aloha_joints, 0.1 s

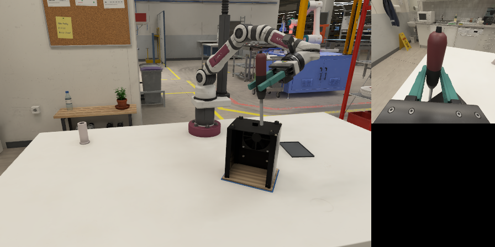R joints -26 42 66 -103 109 -100, 522 9 346, 31 -88 -36, -95 -29 -9, 31. Camera 1206 -345 497, -92 19 -34, 20 98 -1
[-0.462, 0.735, 1.154, -1.792, 1.908, -1.747, 0.38]

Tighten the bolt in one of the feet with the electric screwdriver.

[-0.491, 0.788, 1.066, -1.785, 1.902, -1.774, 0.00]
